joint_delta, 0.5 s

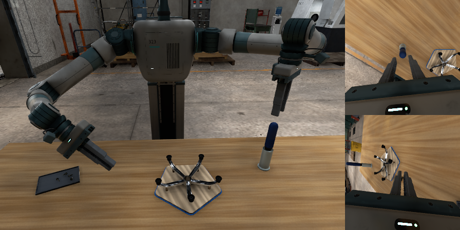R joints 47 49 -48 97 -82 66 30, 628 -189 116, 13 72 -68, 8 -69 -72, 8. L joints 85 65 -71 111 -87 105 -89, 533 405 264, 0 0 -100, 71 -71 0, 40. Torso joints 687. Camera 1173 22 586, -89 1 -46, 2 100 -1

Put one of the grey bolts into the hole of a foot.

R439423557478536435068492
